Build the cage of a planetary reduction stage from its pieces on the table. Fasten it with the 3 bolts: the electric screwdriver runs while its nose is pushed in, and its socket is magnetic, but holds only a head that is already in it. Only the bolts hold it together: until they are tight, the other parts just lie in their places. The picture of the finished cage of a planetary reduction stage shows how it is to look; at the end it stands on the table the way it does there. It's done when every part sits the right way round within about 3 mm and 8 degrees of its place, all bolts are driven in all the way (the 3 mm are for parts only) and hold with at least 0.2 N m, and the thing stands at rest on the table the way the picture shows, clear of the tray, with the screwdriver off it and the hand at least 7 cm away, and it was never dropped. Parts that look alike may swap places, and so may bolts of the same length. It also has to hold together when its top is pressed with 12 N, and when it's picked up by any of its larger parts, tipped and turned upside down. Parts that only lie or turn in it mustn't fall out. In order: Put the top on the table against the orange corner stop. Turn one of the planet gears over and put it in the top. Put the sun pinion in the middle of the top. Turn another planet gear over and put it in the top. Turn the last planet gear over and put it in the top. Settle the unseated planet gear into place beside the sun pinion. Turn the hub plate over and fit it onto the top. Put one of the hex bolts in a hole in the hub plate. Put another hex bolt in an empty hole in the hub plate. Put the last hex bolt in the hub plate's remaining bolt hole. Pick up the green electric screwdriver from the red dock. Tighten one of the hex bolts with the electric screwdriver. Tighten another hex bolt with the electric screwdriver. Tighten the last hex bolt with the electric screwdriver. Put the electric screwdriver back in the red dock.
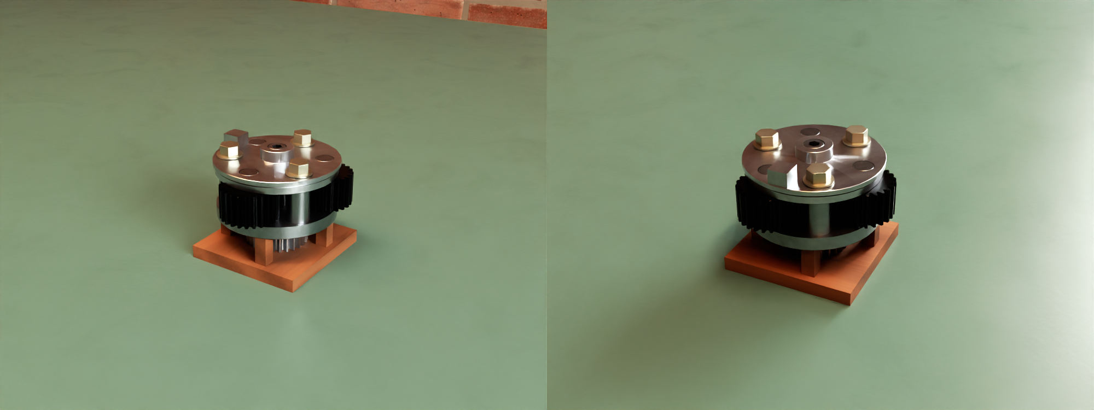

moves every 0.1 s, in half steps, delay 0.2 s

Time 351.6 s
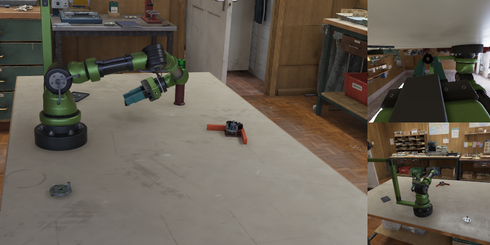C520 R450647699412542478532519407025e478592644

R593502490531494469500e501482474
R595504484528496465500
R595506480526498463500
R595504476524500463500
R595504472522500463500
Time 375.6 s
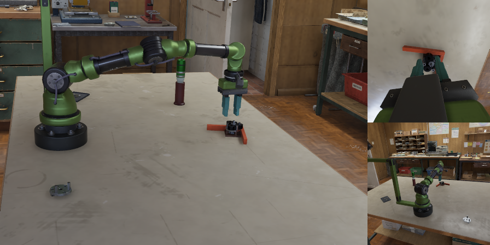C520 R547647668500600502591499541037e478584631

R496508502500482500500
R498506502500492500500
hold
hold
hold
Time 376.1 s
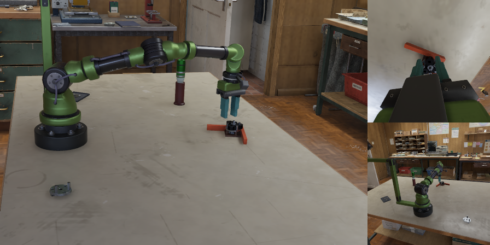C520 R546648669499600501583500555034e479585631

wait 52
R500506500
R500516502
R500520502
hold
hold
hold
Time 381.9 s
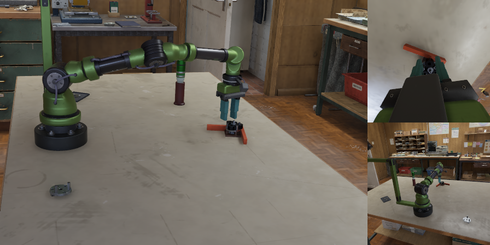C520 R546651669499600501583500555034e479586631

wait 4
R500502500
R500506500
R500512500
R500512500
R500512498
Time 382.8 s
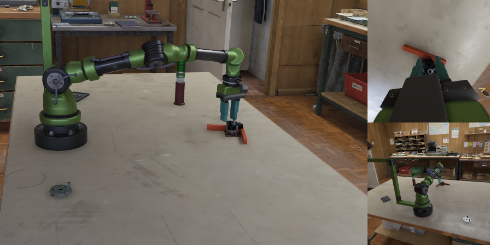C520 R546652669499600501583500555034e479587630

R500512498
R500508500
hold
hold
R500500500
